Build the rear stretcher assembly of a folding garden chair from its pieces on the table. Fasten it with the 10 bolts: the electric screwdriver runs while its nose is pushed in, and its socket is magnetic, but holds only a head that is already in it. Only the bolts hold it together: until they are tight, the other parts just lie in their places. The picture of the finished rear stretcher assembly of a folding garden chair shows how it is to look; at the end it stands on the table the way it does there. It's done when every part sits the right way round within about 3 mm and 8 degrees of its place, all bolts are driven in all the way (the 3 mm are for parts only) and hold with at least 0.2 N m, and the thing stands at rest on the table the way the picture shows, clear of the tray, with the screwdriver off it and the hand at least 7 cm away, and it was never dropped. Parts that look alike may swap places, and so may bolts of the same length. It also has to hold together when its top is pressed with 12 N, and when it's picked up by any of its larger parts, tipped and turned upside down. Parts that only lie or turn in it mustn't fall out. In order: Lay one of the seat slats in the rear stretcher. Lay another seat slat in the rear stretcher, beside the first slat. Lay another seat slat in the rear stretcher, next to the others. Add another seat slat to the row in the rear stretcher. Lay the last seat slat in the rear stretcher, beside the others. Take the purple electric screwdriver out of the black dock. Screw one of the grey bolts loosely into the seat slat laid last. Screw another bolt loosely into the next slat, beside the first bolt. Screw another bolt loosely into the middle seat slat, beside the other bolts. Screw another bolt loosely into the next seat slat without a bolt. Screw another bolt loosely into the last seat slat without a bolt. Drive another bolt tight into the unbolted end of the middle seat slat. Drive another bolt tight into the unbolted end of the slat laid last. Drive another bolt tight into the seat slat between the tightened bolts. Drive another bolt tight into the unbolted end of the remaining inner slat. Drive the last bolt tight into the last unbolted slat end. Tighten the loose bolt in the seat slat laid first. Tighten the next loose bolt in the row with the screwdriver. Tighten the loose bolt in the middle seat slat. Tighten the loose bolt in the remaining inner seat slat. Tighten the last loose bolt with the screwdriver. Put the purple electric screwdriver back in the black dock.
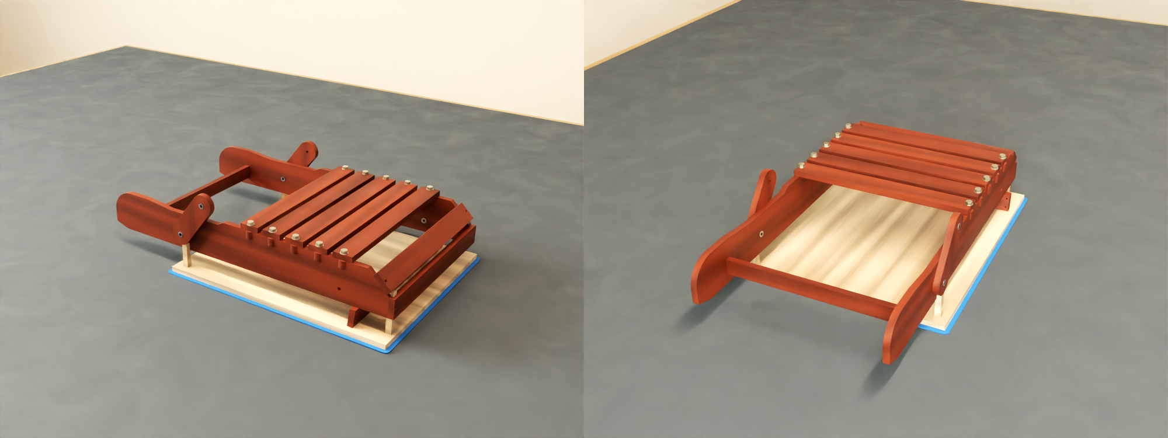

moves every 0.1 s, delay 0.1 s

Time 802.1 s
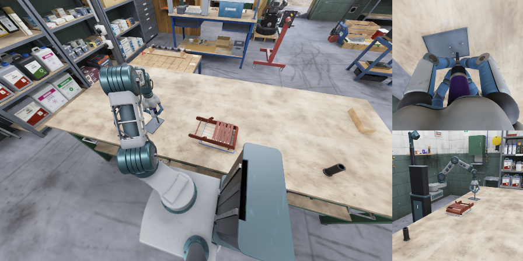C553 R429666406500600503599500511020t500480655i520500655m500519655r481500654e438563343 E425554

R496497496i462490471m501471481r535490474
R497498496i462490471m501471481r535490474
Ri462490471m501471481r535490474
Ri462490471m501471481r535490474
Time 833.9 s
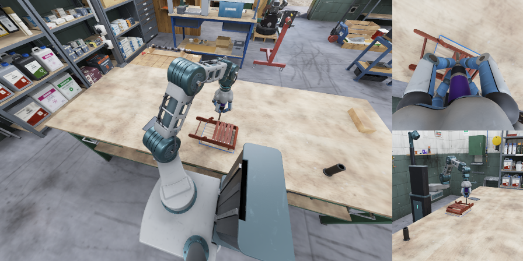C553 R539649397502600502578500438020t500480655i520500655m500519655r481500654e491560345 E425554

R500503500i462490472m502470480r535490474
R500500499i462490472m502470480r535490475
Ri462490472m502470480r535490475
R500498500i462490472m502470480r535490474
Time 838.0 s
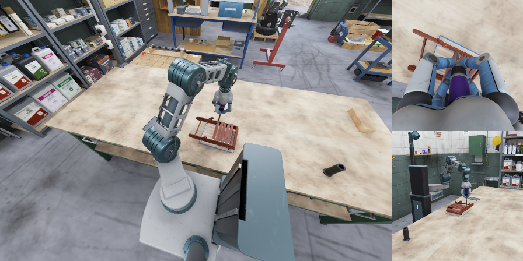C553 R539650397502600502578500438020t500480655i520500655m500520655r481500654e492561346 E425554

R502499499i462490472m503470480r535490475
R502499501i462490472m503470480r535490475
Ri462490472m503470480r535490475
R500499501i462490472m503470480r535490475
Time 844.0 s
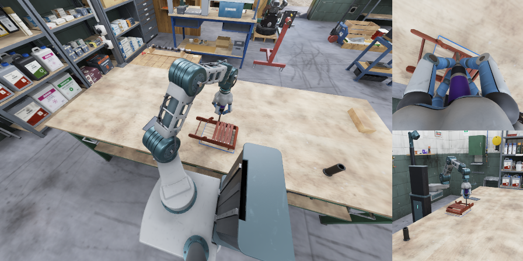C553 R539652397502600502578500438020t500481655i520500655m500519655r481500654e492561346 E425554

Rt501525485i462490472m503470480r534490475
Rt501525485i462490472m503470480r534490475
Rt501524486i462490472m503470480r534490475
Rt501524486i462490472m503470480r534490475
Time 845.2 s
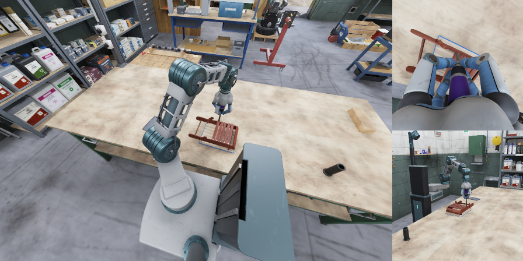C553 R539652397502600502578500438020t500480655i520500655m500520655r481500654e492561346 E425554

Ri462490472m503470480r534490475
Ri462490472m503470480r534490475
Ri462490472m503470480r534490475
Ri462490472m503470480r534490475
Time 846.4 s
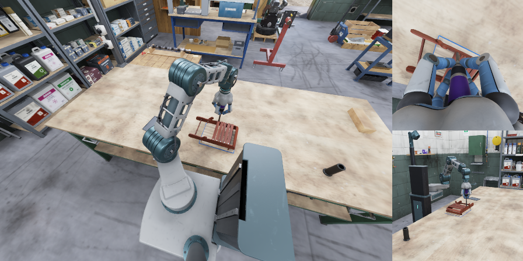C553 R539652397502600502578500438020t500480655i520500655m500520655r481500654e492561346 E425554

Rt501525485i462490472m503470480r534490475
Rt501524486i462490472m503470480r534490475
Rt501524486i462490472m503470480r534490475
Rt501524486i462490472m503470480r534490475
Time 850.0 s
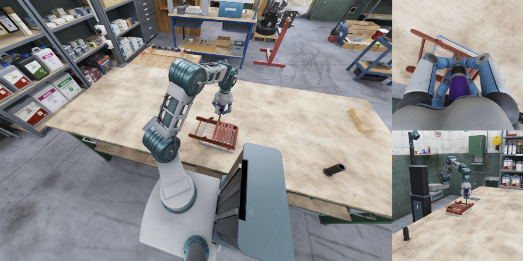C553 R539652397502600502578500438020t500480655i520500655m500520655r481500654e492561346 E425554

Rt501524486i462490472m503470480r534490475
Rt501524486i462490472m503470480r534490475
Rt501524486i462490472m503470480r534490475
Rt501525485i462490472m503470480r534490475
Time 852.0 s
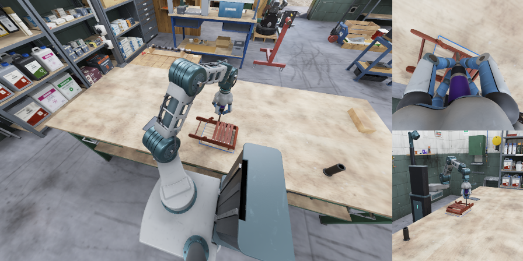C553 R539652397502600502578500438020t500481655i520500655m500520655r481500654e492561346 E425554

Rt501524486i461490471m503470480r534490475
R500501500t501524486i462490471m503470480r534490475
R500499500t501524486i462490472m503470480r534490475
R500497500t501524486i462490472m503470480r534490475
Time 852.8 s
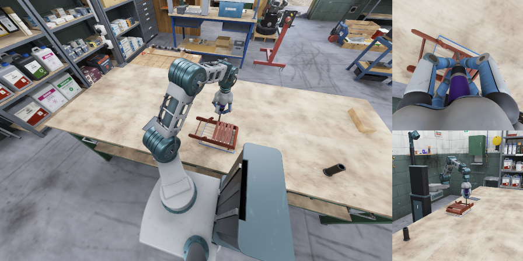C553 R539651397502600502578500438020t500481655i520500655m500520655r481500654e492561346 E425554

R500488500t501524486i461490471m503470480r534490475
R495487500500499500500t501524486i461490471m503470480r534490475
R489487500500498500500t501525485i461490471m503470480r534490475
R481488501500496500500t501525485i461490471m503470480r534490475
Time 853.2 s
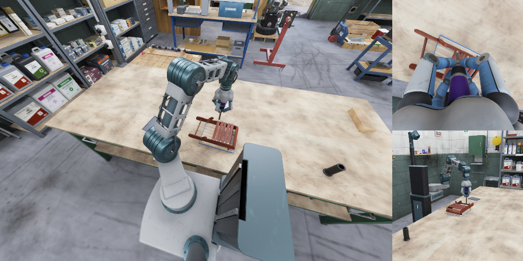C553 R538647397502600502578500438020t500481655i520500655m500520655r481500654e490560345 E425554

R475491501500494500500t501524485i461490471m503470480r534490475
R467494501500492500500t501524486i461490471m503470480r534490475
R461497501500491500500t501524486i461490471m503470480r534490475
R456498502499490500500t501525485i461490471m503470480r534490475
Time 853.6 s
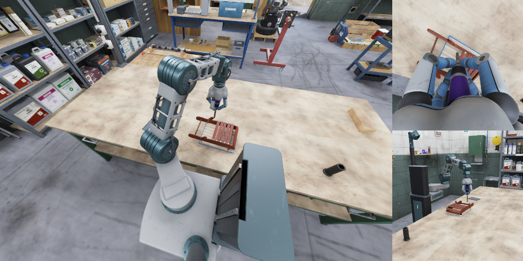C553 R528643398502600502583500445020t500481655i520500655m500520655r481500654e483557342 E425554

R453499503499489500500t501525485i461490471m503470480r534490475
R451499502500488500500t501524485i461490471m503470480r534490475
R450498501500487500500t501524486i461490471m503470480r534490475
R450498501500486501500t501524486i461490471m503470480r534490475
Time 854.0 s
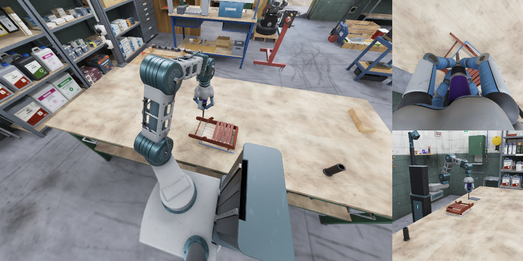C553 R508643399502600502591499459020t500481655i520500655m500520655r481500654e472555338 E425554

R449500503500486501500t501525485i461490471m503470480r534490475
R449500503500486500500t501525485i461490471m503470480r534490475
R448500502500486500500t501524485i461490471m503470480r534490475
R448500502500485500500t501524486i461490471m503470480r534490475
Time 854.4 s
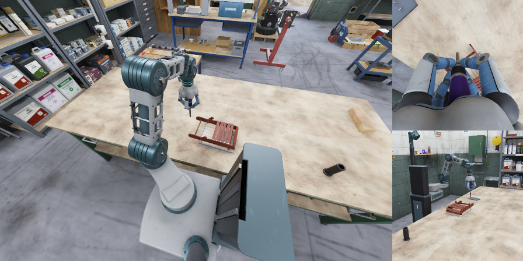C553 R486643400501600503598499479020t500481655i520500655m500520655r481500654e462553335 E425554

R450500502499485500500t501524486i461490471m503470480r534490475
R450500502499485501500t501525485i461490471m503470480r534490475
R450499503500485501500t501525485i461490471m503470480r534490475
R449499502500485500500t501524485i461490471m503470480r534490475
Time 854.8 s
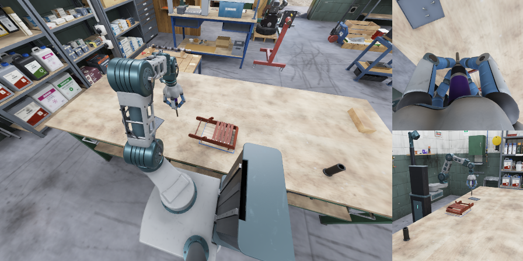C553 R465643401501600502600499501020t500481655i520500655m500520655r481500654e453553333 E425554

R448500502500486500500t501524486i461490471m503470480r534490475
R449500502500486500500t501524486i461490471m503470480r534490475
R452500502500486501500t501525485i461490471m503470480r534490475
R457504501500487501500t501525485i461490471m504470480r534490475
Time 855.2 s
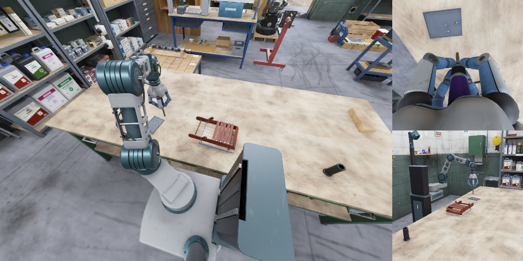C553 R443643403500600502597499522020t500481655i520500655m500520655r481500654e445554333 E425554

R464508501501488500500t501524485i461490471m504470480r534490475
R472514501500489500500t501524486i461490471m504470480r534490475
R479519501500490501500t501524486i461490471m504470480r534490475
R487525501500491501500t501525485i461490471m504470480r534490475
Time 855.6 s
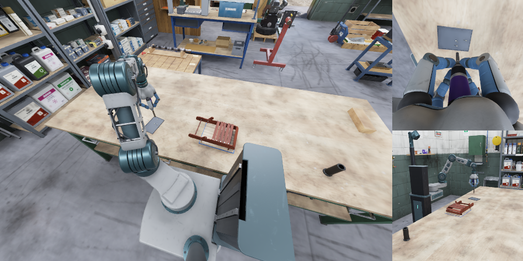C553 R427647404500600502592499540020t500481655i520500655m500520655r481500654e439557336 E425554

R492529499500492501500t501525485i461490471m504470480r534490475
R496528499500494500500t501524485i461490471m504470480r534490475
R499523500501496500500t501524486i461490471m504470480r534490475
R501516500t501524486i461490471m504470480r534490475
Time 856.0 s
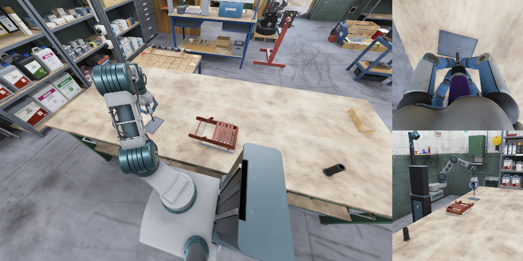C553 R422659404499600501586500550020t500481655i520500655m500520655r481500654e437561341 E425554

R501511500t501525485i461490471m504470480r534490475
R500505500t501525485i461490471m504470480r534490475
R500501500t501524485i461490471m504470480r534490475
Rt501524486i461490471m504470480r534490475
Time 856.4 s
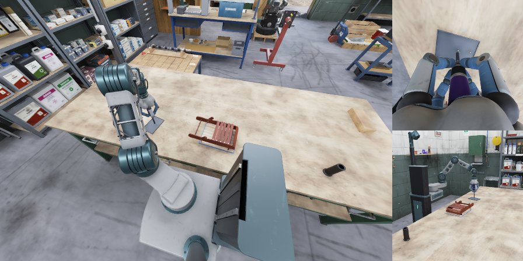C553 R422665404499600502585500552020t500481655i520500655m500520655r481500654e436562342 E425554

Rt501524486i461490471m504470480r534490475
Rt501525485i461490471m504470480r534490475
Rt501525485i461490471m504470480r534490475
Rt501524485i461490471m504470480r534490475
Rt501524486i461490471m504470480r534490475
Rt501524486i461490471m504470480r534490475
Rt501525485i461490471m504470480r534490475
Rt501525485i461490471m504470480r534490475
Rt501524485i461490471m504470480r534490475
Rt501524486i461490471m504470480r534490475
Rt501524486i461490471m504470480r534490475
Rt501525485i461490471m504470480r534490475
Rt501525485i461490471m504470480r534490475
Rt501524485i461490471m504470480r534490475
Rt501524486i461490471m504470480r534490475
Rt501524486i461490471m504470480r534490475
Rt501525485i461490471m504470480r534490475
Rt501525485i461490471m504470480r534490475
Rt501524485i461490471m504470480r534490475
Rt501524486i461490471m504470480r534490475
Rt501524486i461490471m504470480r534490475
Rt501525485i461490471m504470480r534490475
Rt501525485i461490471m504470480r534490475
Rt501524486i461490471m504470480r534490476
Rt501524486i461490471m504470480r534490475
Rt501524486i461490471m504470480r534490475
Rt501525485i461490471m504470480r534490475
Rt501525485i461490471m504470480r534490475
Rt501524486i461490471m504470480r534490476
Rt501524486i461490471m504470480r534490475
Rt501524486i461490471m504470480r534490475
Rt501525485i461490471m504470480r534490475
Rt501525485i461490471m504470480r534490475
Rt501524486i461490471m504470480r534490476
Rt501524486i461490471m504470480r534490475
Rt501524486i461490471m504470480r534490476
Rt501525485i461490471m504470480r534490475
Rt501525485i461490471m504470480r534490475
Rt501524486i461490471m504470480r534490476
Rt501524486i461490471m504470480r534490475
Rt501524486i461490471m504470480r534490476
Rt501525485i461490471m504470480r534490475
Rt501525485i461490471m504470480r534490475
Rt501524486i461490471m504470480r534490476
Rt501524486i461490471m504470480r534490475
Rt501524486i461490471m504470480r534490476
Rt501525485i461490471m504470480r534490475
Rt501525485i461490471m504470480r534490475
Rt501524486i461490471m504470480r534490476
Rt501524486i461490471m504470480r534490475
Rt501524486i461490471m504470480r534490476
Rt501525485i461490471m504470480r534490475
Rt501525485i461490471m504470480r534490475
R498501502500496500500t501524486i461490471m504470480r534490476
R495503504500492500500t501524486i461490471m504470480r534490475
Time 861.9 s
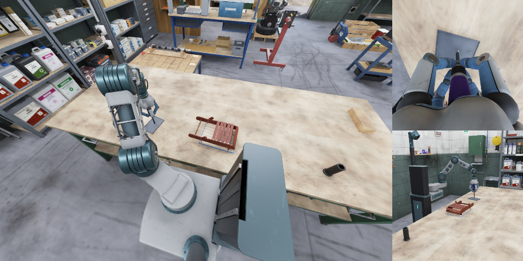C553 R422665404499600502585500552020t500481655i519500655m500520655r481500654e436562342 E425554

R495503504500492500500t501524486i461490471m504470480r534490476
R497502502t501525485i461490471m504470480r534490475
R500502500t501525485i461490471m504470480r534490475
R500502500t501524486i461490471m504470480r534490476
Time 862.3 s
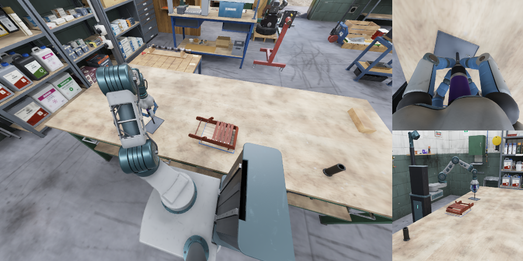C553 R421666405499600502580500559020t500481655i519500655m500520655r481500654e436563344 E425554

R501501500500503500500t501524486i461490471m504470480r534490475
R503500500500507500500t501524486i461490471m504470480r534490476
R505500501500512500500t501525486i461490471m504470480r534490476
R506500501500517500500t501524486i461490471m504470480r534490476
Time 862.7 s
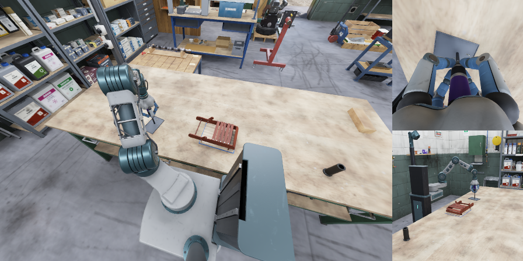C553 R422667406499600502584500554020t500481655i519500655m500520655r481500654e436564345 E425554

R506500501500521500500t501524486i461490471m504470480r534490475
R506500502500524500500t501524486i461490471m504470480r534490476
R506500502500526500500t501524486i461490471m504470480r534490476
R506500502501527500500t501524486i461490471m504470480r534490476
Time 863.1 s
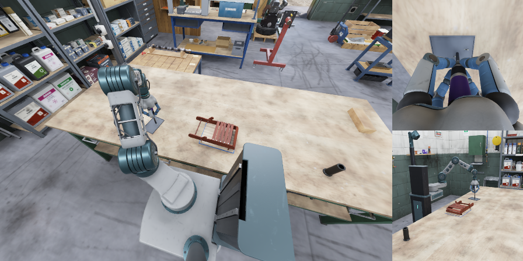C553 R424667406499600502597500524020t500481655i519500655m500520655r481500654e436564345 E425554

R507500502501527499500t501524486i461490471m504470480r534490476
R507499503500526499500t501524486i461490471m504470480r534490476
R506499503500522500500t501525486i461490471m504470480r534490476
R506500502500517500500t501525485i461490471m504470480r534490475
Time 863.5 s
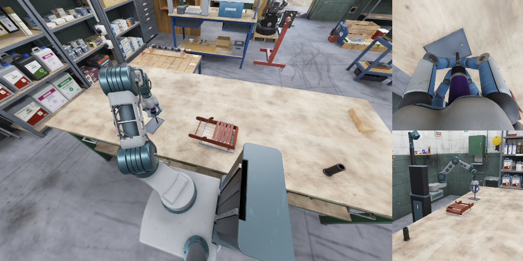C553 R427667407501600502599499484020t500481655i519500655m500520655r481500654e437565345 E425554

R506499501500511500500t501524486i461490471m504470480r534490476
R505499501500505500500t501524486i461490471m504470480r534490475
R503499501t501524486i461490471m504470480r534490476
R501498500t501525485i461490471m504470480r534490475
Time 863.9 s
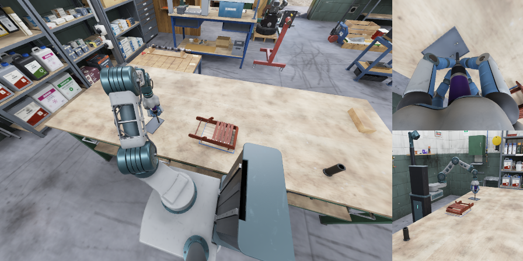C553 R429667408501600502596500471020t500481655i519500655m500520655r481500654e438565345 E425554

R500496500t501525485i461490471m504470480r534490475
R499495499t501524486i461490471m504470480r534490476
R497495499t501524486i461490471m504470480r534490476
R494496498t501524486i461490471m504470480r534490476
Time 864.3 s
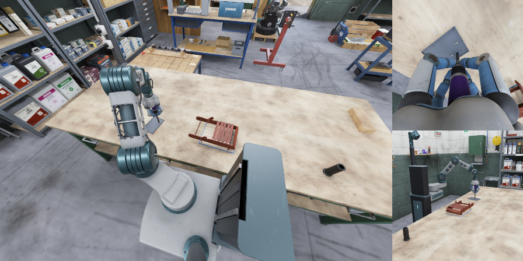C553 R429666408501600502596500471020t500481655i519500655m500520655r481500654e438564345 E425554

R493497498t501525485i461490471m504470480r534490475
R493497498t501525485i461490471m504470480r534490475
Rt501524486i461490471m504470480r534490476
R499498500t501524486i461490471m504470480r534490476
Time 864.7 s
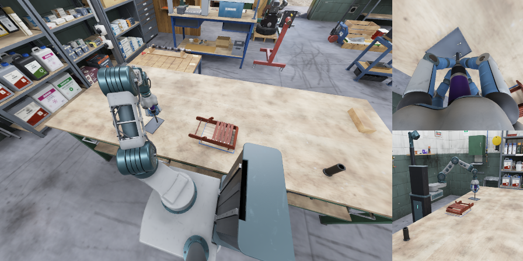C553 R426665407501600502596499471020t500481655i519500655m500520655r481500654e437564344 E425554

Rt501524486i461490471m504470480r534490476
Rt501525485i461490471m504470480r534490475
Rt501525485i461490471m504470480r534490475
Rt501524486i461490471m504470480r534490476
Rt501524486i461490471m504470480r534490476
Rt501524486i461490471m504470480r534490476
Rt501525485i461490471m504470480r534490475
Rt501525485i461490471m504470480r534490475
Rt501524486i461490471m504470480r534490476
Rt501524486i461490471m504470480r534490476
Rt501524486i461490471m504470480r534490476
Rt501525485i461490471m504470480r534490475
Rt501525485i461490471m504470480r534490475
Rt501524486i461490471m504470480r534490476
Rt501524486i461490471m504470480r534490476
Rt501524486i461490471m504470480r534490476
Rt501525485i461490471m504470480r534490475
Rt501525485i461490471m504470480r534490475
Rt501524486i461490471m504470480r534490476
Rt501524486i461490471m504470480r534490476
Rt501524486i461490471m504470480r534490476
Rt501525485i461490471m504470480r534490475
Rt501525485i461490471m504470480r534490475
Rt501524486i461490471m504470480r534490476
Rt501524486i461490471m504470480r534490476
Rt501524486i461490471m504470480r534490476
Rt501525485i461490471m504470480r534490475
Rt501525485i461490471m504470480r534490475
Rt501524486i461490471m504470480r534490476
Rt501524486i461490471m504470480r534490476
Rt501524486i461490471m504470480r534490476
Rt501525485i461490471m504470480r534490475
Rt501525485i461490471m504470480r534490475
Rt501525486i461490471m504470480r534490476
Rt501524486i461490471m504470480r534490476
Rt501524486i461490471m504470480r534490476
R500500501t501524485i461490471m504470480r534490475
R502501505t501525485i461490471m504470480r534490475
R503502507t501525485i461490471m504470480r534490475
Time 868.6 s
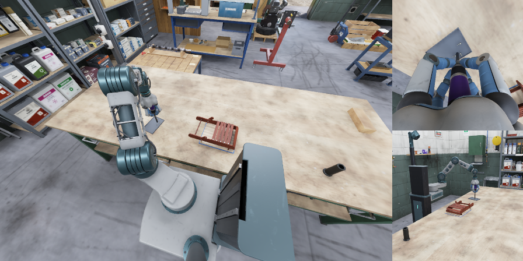C553 R426665408501600502596499471020t500481655i519500655m500520655r481500654e437564344 E425554

R502503505t501524486i461490471m504470480r534490476
R500502501t501524486i461490471m504470480r534490476
R499501499t501524486i461490471m504470480r534490476
R501501499t501525485i461490471m504470480r534490475
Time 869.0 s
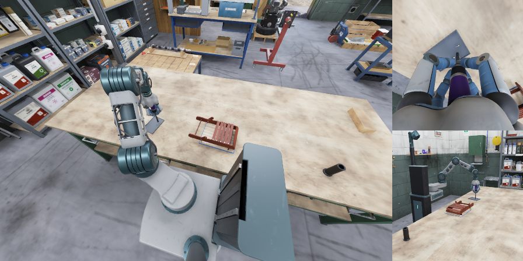C553 R427666409501600502596499471020t500481655i519500655m500520655r481500654e437566346 E425554

R502501498t501525485i461490471m504470480r534490475
R503500497t501524486i461490471m504470480r534490476
R503498497t501524486i461490471m504470480r534490476
R504498497t501524486i461490471m504470480r534490476
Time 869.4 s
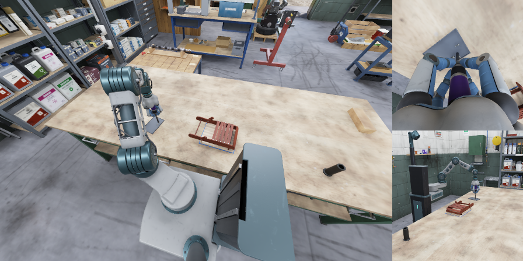C553 R428667408501600502596499471020t500481655i519500655m500520655r481500654e437565346 E425554

R503498497t501525485i461490471m504470480r534490475
R501497498t501524486i461490471m504470480r534490476
R501496499t501524486i461490471m504470480r534490476
R502496499t501524486i461490471m504470480r534490476
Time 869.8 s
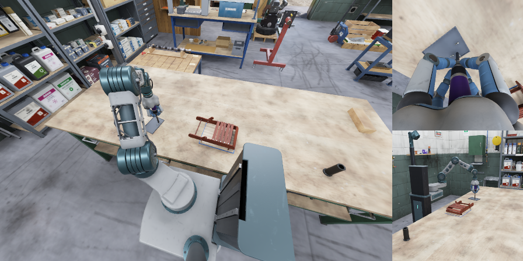C553 R429666407501600502596500471020t500481655i519500655m500520655r481500654e438564345 E425554

R503497499t501524486i461490471m504470480r534490476
R503497499t501524486i461490471m504470480r534490476
R503497499t501524486i461490471m504470480r534490476
R503497499t501524486i461490471m504470480r534490476
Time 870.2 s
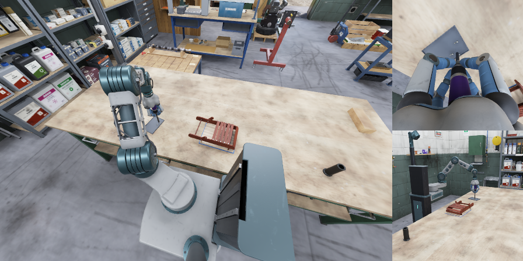C553 R430665407501600502596500471020t500481655i519500655m500520655r481500654e438564344 E425554

R503498498t501524486i461490471m504470480r534490476
R503499498t501525485i461490471m504470480r534490475
R503499498t501524486i461490471m504470480r534490476
R502499498t501524486i461490471m504470480r534490476
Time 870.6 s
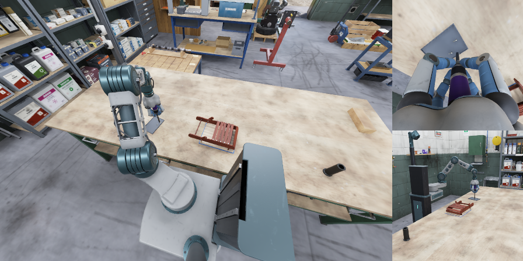C553 R431664406501600502596500471020t500481655i519500655m500520655r481500654e439563343 E425554

R501499499t501524486i461490471m504470480r534490476
Rt501525485i461490471m504470480r534490476
R500498500t501525485i461490471m504470480r534490476
R501497500t501524486i461490471m504470480r534490476
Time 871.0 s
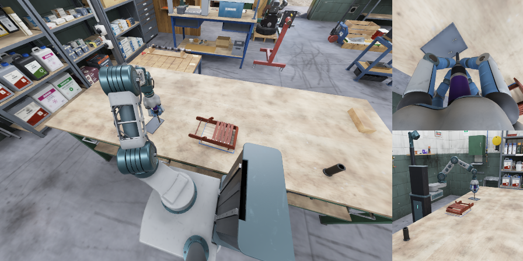C553 R432664406501600502596499471020t500481655i519500655m500520655r481500654e439563343 E425554

R501496499t501524486i461490471m504470480r534490476
R501496497t501524486i461490471m504470480r534490476
R501496495t501525485i461490471m504470480r534490476
R502497494t501525485i461490471m504470480r534490476
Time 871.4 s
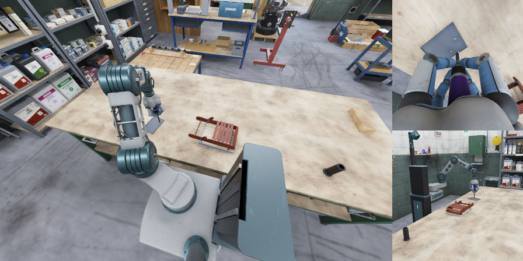C553 R432663405501600502596500471020t500481655i519500655m500520655r481500654e439562342 E425554

R503498494t501524485i461490471m504470480r534490475
R502498496t501524486i461490471m504470480r534490476
R501498498t501524486i461490471m504470480r534490476
Rt501525485i461490471m504470480r534490475
